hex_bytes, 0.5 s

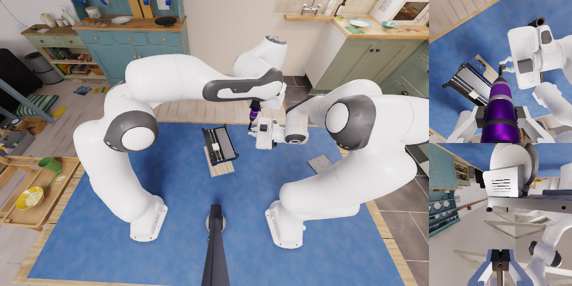R 203 676 527, -97 8 21, -21 -1 -98, 3. L 192 496 529, 0 100 1, 89 0 -46, 37. Camera 901, 0 83 55, 100 0 0

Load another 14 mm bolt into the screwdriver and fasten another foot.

800800800800800800ECC7FA80284F800800800FFF
